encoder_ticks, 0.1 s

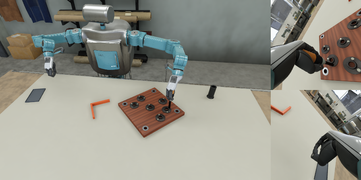R joints 92 75 -64 132 69 -76 48, 495 -280 904, 1 1 -100, 98 17 1, 0, tips 18 41 105, 20 52 108, 7 44 64. L joints 89 77 -63 76 92 -63 -26, 587 540 886, 4 11 -99, -94 34 0, 18, tips 17 -24 124, 24 -60 125, 6 -53 125. Torso joints 156. Base. Camera 1351 481 1550, -76 -16 -63, -18 98 -3
3094,2902,1318,3551,2828,1187,2589,0,18,41,105,20,52,108,7,44,64,3063,2919,1336,2907,3097,1328,1753,18,17,-24,124,24,-60,125,6,-53,125,156,0,0,2048

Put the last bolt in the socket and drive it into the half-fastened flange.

3094,2901,1318,3550,2827,1186,2589,0,18,43,104,19,50,106,7,44,64,3057,2919,1334,2903,3106,1332,1745,2,16,-51,115,22,-46,119,6,-48,122,156,0,0,2048
